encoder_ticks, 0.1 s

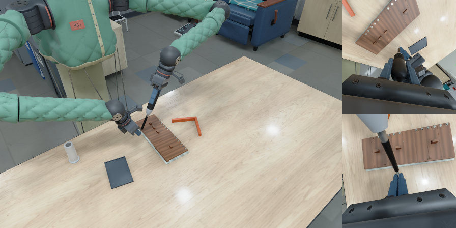R joints 86 42 -115 117 -98 41 -15, 626 -43 834, -1 44 -90, 100 0 -1, 2. L joints 78 49 -89 123 -92 59 102, 628 55 979, -1 -49 -87, 52 -75 42, 32. Torso joints 724. Base. Camera 1422 -450 1693, -61 46 -65, 62 78 -2
3029,2522,742,3376,928,2519,1872,2,2940,2604,1031,3444,1001,2723,3214,32,724,0,0,2048

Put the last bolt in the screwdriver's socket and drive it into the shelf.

3030,2523,742,3378,927,2520,1873,0,2940,2605,1031,3446,999,2722,3215,0,724,0,0,2048
